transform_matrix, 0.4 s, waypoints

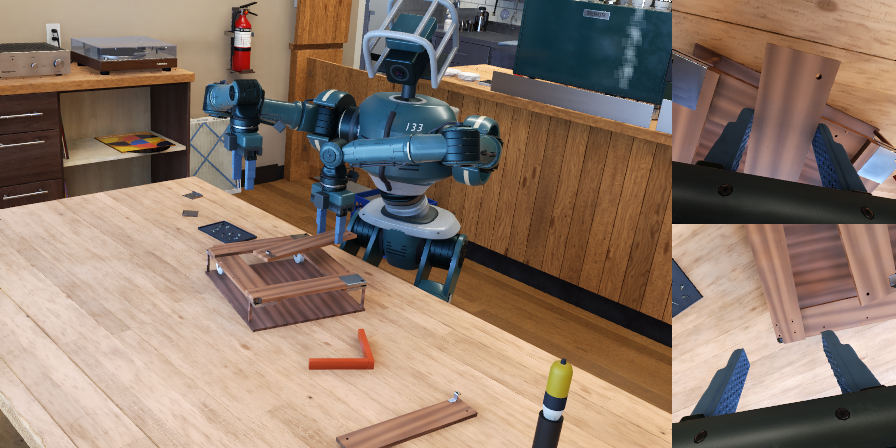R 467 -229 250, 0 0 -100, 56 83 0, 69. L 366 -35 125, -1 1 -100, 37 93 1, 56. Base. Camera 1882 700 803, -84 -40 -36, -46 89 8
right matrix: -0.827 0.563 0.000 0.467 0.563 0.827 0.005 -0.229 0.003 0.004 -1.000 0.250; gripper: 0.069
left matrix: -0.930 0.367 -0.006 0.366 0.367 0.930 0.012 -0.035 0.010 0.009 -1.000 0.125; gripper: 0.056
base: 0.000 0.000 0.000

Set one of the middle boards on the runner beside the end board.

right matrix: -0.827 0.562 0.000 0.467 0.562 0.827 0.004 -0.228 0.002 0.003 -1.000 0.250
left matrix: -0.829 0.559 -0.006 0.344 0.559 0.829 0.006 -0.105 0.008 0.001 -1.000 0.133; gripper: 0.046
